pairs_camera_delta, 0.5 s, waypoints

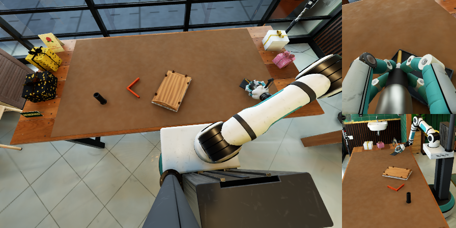R 600 -212 929, -4 -64 77, 44 68 58, 20, tips 0 -22 144, 17 -7 141, 10 12 140, -11 13 142, -19 -7 143. Base. Camera 837, 0 -38 -92

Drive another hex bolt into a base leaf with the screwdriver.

position x=-1 y=-1 z=+3 rotation rx=+0.1 ry=-12.3 rz=+16.5 grip=-15 thumb thumb_x=-1 thumb_y=+19 thumb_z=-12 index index_x=-24 index_y=+7 index_z=-17 middle middle_x=-12 middle_y=-15 middle_z=-13 ring ring_x=+13 ring_y=-18 ring_z=-15 little little_x=+26 little_y=+6 little_z=-18 | base forward=+0 left=+0 turn_left=+0.0
